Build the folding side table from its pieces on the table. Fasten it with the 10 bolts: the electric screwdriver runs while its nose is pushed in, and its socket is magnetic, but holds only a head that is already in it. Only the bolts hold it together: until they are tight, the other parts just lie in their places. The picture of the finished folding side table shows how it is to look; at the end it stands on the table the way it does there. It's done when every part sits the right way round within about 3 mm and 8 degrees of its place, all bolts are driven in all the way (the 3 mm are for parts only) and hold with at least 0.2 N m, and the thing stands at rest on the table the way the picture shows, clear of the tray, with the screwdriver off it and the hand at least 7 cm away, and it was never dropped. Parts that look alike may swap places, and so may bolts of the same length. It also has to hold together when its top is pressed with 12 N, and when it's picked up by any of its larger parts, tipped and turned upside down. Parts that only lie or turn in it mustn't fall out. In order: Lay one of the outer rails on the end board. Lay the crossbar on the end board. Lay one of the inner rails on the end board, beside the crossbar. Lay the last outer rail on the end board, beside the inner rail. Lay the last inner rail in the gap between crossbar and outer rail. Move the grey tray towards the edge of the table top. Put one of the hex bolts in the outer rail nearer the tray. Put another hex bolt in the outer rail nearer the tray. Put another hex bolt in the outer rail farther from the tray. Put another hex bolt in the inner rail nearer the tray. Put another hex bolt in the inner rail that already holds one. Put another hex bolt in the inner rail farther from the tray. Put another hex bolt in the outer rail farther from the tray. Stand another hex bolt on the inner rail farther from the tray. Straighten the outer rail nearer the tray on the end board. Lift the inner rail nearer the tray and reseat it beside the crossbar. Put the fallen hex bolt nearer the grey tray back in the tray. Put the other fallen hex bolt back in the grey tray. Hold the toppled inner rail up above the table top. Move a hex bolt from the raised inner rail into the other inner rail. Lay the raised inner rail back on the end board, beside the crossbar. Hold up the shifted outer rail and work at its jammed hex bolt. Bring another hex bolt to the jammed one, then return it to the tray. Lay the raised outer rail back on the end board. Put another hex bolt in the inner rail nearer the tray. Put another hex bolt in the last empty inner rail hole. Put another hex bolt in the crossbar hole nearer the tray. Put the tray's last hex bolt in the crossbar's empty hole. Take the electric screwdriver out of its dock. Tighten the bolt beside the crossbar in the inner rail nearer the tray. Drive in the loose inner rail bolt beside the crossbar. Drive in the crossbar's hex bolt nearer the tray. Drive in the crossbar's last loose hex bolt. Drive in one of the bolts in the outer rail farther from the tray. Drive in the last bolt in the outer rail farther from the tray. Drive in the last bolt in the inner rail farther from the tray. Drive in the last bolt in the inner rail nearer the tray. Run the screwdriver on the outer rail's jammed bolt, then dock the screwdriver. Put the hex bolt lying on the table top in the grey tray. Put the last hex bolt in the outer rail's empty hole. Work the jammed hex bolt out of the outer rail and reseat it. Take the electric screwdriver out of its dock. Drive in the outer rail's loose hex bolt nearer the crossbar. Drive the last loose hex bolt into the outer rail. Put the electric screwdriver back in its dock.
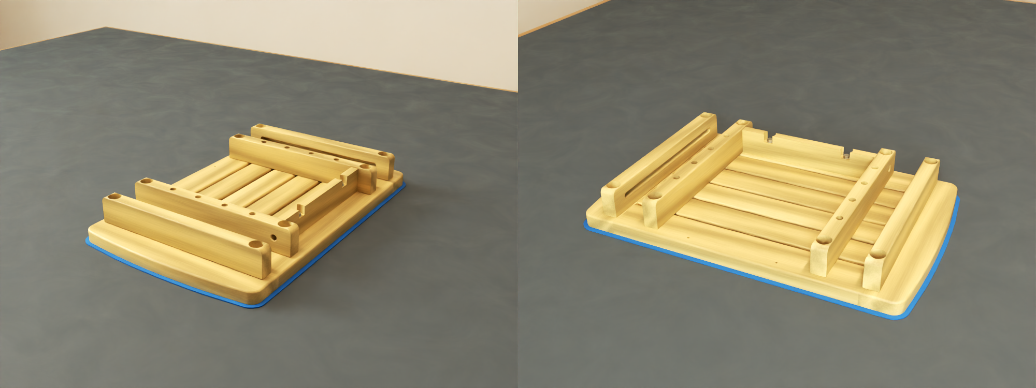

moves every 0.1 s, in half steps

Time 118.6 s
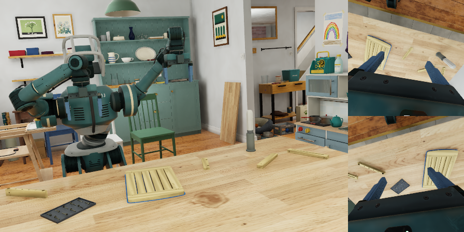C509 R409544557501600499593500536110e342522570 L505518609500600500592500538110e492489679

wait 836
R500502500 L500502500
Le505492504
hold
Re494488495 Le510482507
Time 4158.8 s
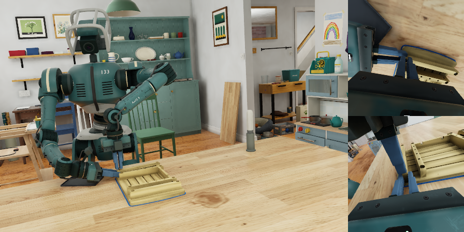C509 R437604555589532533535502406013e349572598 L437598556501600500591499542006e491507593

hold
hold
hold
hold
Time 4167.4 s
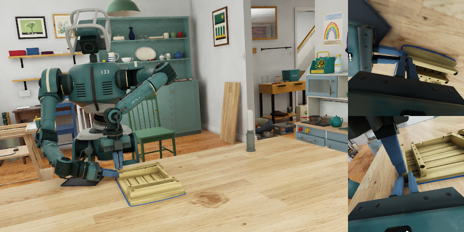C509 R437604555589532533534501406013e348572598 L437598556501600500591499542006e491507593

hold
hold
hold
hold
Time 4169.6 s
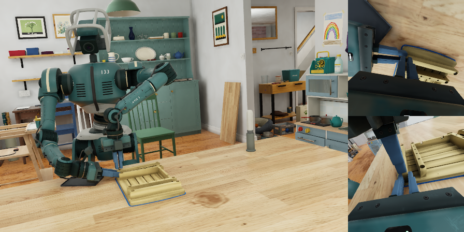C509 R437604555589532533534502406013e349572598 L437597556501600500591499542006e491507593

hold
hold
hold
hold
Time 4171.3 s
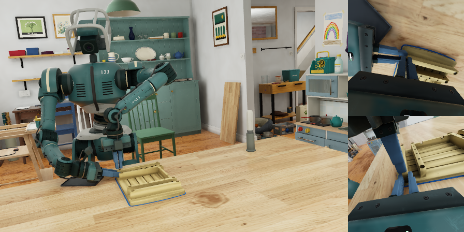C509 R437604555589532533534502406013e349572598 L437597556501600500591499542004e491507593

hold
hold
hold
hold
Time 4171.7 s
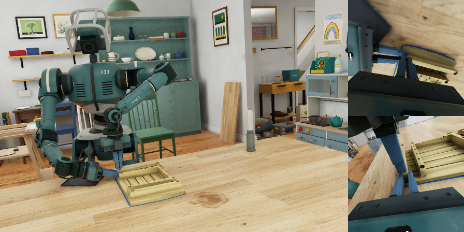C509 R437604555589532533534502406013e349572598 L437597556501600500591499542004e491507593

hold
hold
hold
hold
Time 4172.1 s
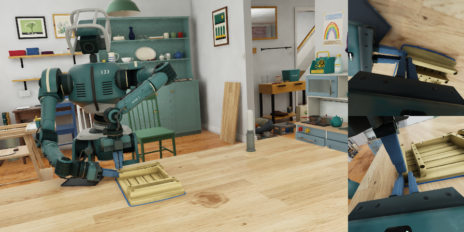C509 R437604555589532533534502406013e349572598 L437597556501600500591499542004e491507593

hold
hold
hold
hold
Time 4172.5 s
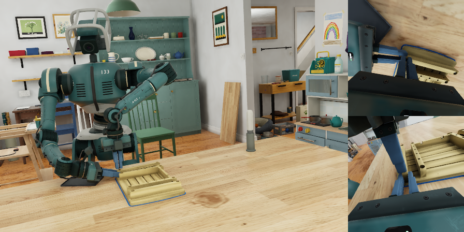C509 R437604555589532533534502406013e349572598 L437597556501600500591499542004e491507593

hold
hold
hold
hold
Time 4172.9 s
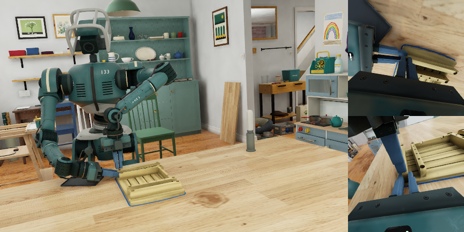C509 R437604555589532533534502406013e349572598 L437597556501600500591499542004e491507593

hold
hold
hold
hold
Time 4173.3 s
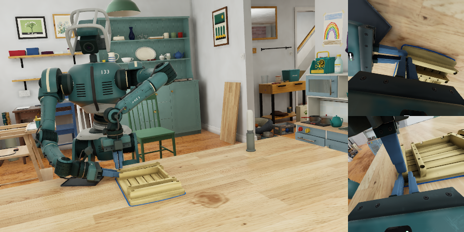C509 R437604555589532533534502406013e349572598 L437597556501600500591499542004e491507593

hold
hold
hold
hold
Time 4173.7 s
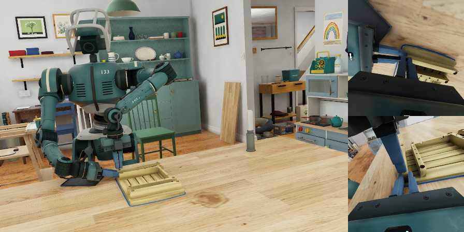C509 R437604555589532533534502406013e349572598 L437597556501600500591499542004e491507593

hold
hold
hold
hold
hold
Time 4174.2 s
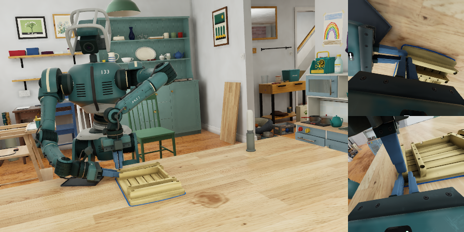C509 R437604555589532533534502406013e349572598 L437597556501600500591499542004e491507593

hold
hold
hold
hold
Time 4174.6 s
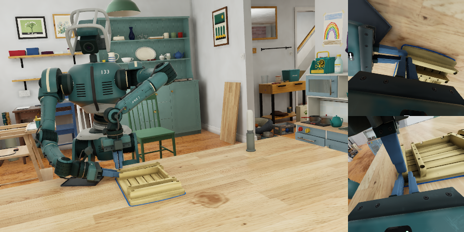C509 R437604555589532533534502406013e349572598 L437597556501600500591499542004e491507593

hold
R496514502
hold
hold
L499494502
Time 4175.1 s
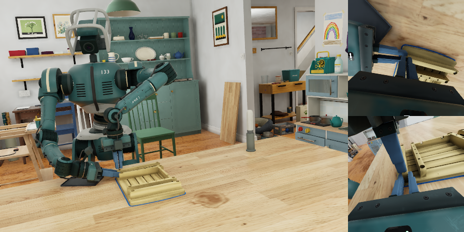C509 R437604555589532533534502406013e349572598 L437597556501600500591499542004e491507593

hold
hold
hold
hold
hold
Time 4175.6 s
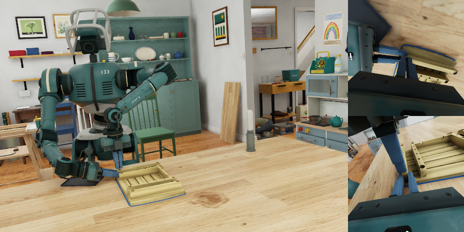C509 R437604555589532533534501406013e348572598 L437597556501600499591499542004e491507593

hold
hold
hold
hold
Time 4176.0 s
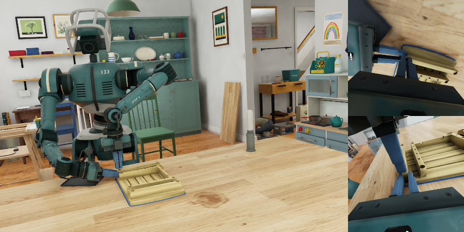C509 R437604555589532533534501406013e348572598 L437597556501600499591499542004e491507593

hold
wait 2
L500496500
hold
hold
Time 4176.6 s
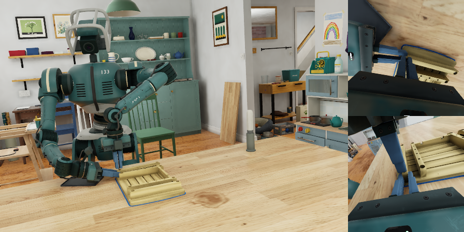C509 R437604555589532533534501406013e348572598 L437597556501600500591499542004e491507593

hold
hold
hold
hold
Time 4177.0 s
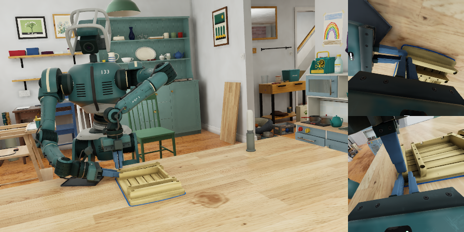C509 R437604555589532533534501406013e348572598 L437597556501600500591499542004e491507593

hold
hold
hold
hold
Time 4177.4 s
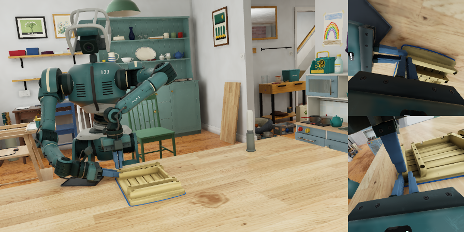C509 R437604555589532533534501406013e349572598 L437597556501600500591499542004e491507593

hold
hold
hold
hold
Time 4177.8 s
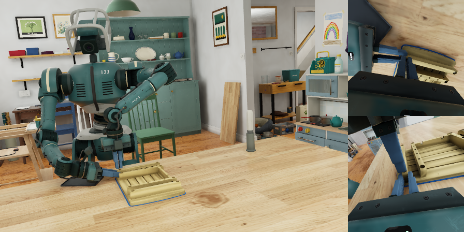C509 R437604555589532533534501406013e349572598 L437597556501600500591499542005e491507593

hold
hold
hold
hold
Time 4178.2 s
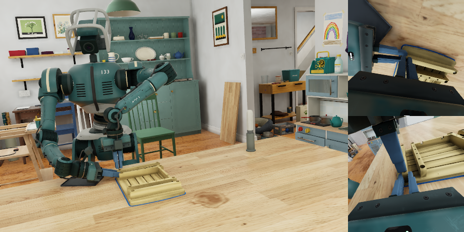C509 R437604555589532533534501406013e349572598 L437597556501600500591499542004e491507593

hold
hold
hold
hold
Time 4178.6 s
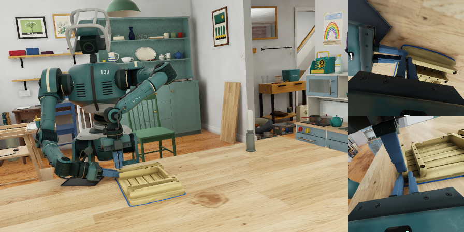C509 R437604555589532533534501406013e348572598 L437597556501600500591499542004e491507593

hold
hold
hold
hold
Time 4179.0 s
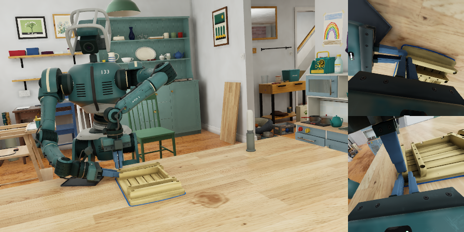C509 R437604555589532533534501406013e349572598 L437597556501600500591499542004e491507593

hold
hold
hold
hold
